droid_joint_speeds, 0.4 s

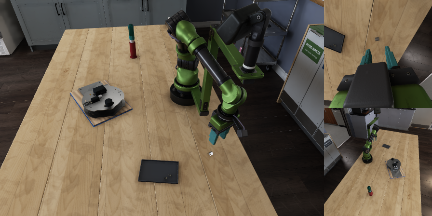R joints -56 36 53 99 -55 80 161, -30 405 112, 5 -10 -99, -89 -45 0, 41. Camera 250 957 765, -9 -75 -65, -99 13 0

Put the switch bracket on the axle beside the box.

[0.08, 0.34, 0.29, 0.03, -0.51, 0.31, 0.04, 0.56]
